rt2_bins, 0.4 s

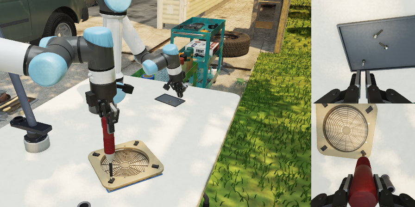R 416 -93 258, 2 3 -100, 85 -53 0, 35. L 405 668 49, 12 29 -95, -92 39 0, 8. Camera 871 -792 732, -35 83 -44, 92 39 1

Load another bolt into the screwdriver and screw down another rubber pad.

0 128 127 125 128 128 128 178 128 128 116 139 124 110 229
